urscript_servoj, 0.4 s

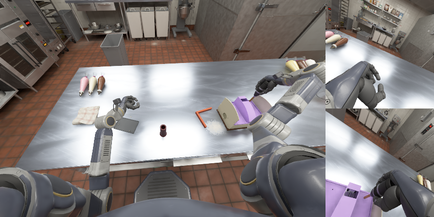R joints 49 66 7 42 20 -80 -41, 541 -637 206, 2 3 -100, 98 -17 1, 27, tips 16 27 124, 23 69 125, 6 69 124, -10 43 56, -22 41 51. L joints 56 7 -56 103 35 -46 40, 546 109 158, 37 -78 -50, -90 -43 0, 4, tips 18 -33 106, 18 -60 108, 7 -44 74, -10 -40 66, -21 -39 59. Torso joints 582. Base. Camera 107 -8 675, 59 -4 -80, -7 -100 0
servoj([0.8542, 1.1560, 0.1206, 0.7277, 0.3484, -1.4037, -0.7189]) # right
rq_move(183) # right
set_thumb([0.016, 0.027, 0.124]) # right
set_index([0.023, 0.069, 0.125]) # right
set_middle([0.006, 0.069, 0.124]) # right
set_ring([-0.010, 0.043, 0.056]) # right
set_little([-0.022, 0.041, 0.051]) # right
servoj([0.9758, 0.1164, -0.9725, 1.7967, 0.6095, -0.7953, 0.7009]) # left
rq_move(246) # left
set_thumb([0.018, -0.033, 0.106]) # left
set_index([0.018, -0.060, 0.108]) # left
set_middle([0.007, -0.044, 0.074]) # left
set_ring([-0.010, -0.040, 0.066]) # left
set_little([-0.021, -0.039, 0.059]) # left
set_torso([0.582])
set_base([0.000, 0.000, 0.0000])

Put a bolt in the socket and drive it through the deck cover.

servoj([0.8539, 1.1603, 0.1200, 0.7359, 0.3479, -1.4143, -0.7142]) # right
rq_move(222) # right
set_thumb([0.018, 0.056, 0.113]) # right
set_index([0.022, 0.054, 0.121]) # right
set_middle([0.006, 0.055, 0.119]) # right
set_little([-0.021, 0.041, 0.052]) # right
servoj([0.9768, 0.1155, -0.9722, 1.7971, 0.6106, -0.7956, 0.6989]) # left
set_ring([-0.010, -0.040, 0.065]) # left
set_little([-0.021, -0.039, 0.060]) # left
set_base([0.000, 0.000, -0.0003])
